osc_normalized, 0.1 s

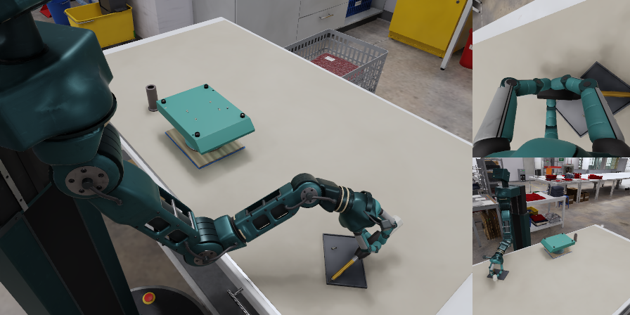R 607 275 73, 60 1 -80, -75 -33 -58, 15, tips 0 -8 143, 6 3 144, -28 16 153. Base. Camera 450 -329 813, -25 70 -67, 94 33 1

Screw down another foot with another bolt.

[0.000, 0.000, 0.000, 0.000, 0.000, 0.000, 0.99, 0.000, 0.000, 0.000, 0.000, 0.000, 0.000, 0.000, 0.000, 0.000, 0.000, 0.000, 0.000]
